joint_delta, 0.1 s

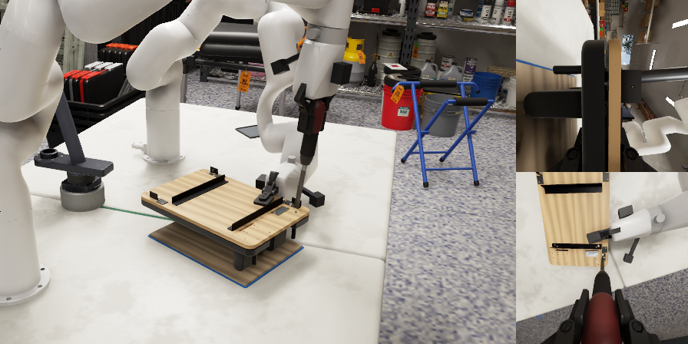R joints 13 24 28 77 -12 86 -116, 531 -17 288, -6 -6 -100, 39 92 -8, 34. L joints 8 40 7 122 93 83 -73, 447 -18 82, -14 -99 -2, -1 -1 100, 24. Camera 670 -1010 610, -22 89 -40, 96 26 5

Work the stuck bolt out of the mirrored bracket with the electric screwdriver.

R497498511507486496430468 L510491500508507476504476
